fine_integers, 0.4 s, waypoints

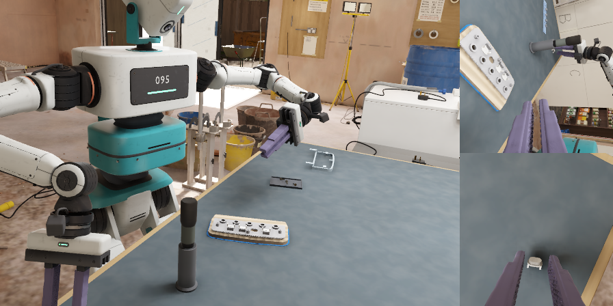R 451 -468 37, 21 -27 -94, -80 -60 0, 34. L 371 201 195, 0 -91 -42, 0 -42 91, 10. Base. Camera 1008 -716 566, -61 72 -33, 75 66 6
45129,-46816,3723,26426,-13181,4650,3404,37070,20132,19492,20097,51,22,986,0,0,0

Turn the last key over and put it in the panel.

45464,-47249,1834,26424,-13183,4642,3404,37074,20135,19492,20099,53,20,993,2,0,0
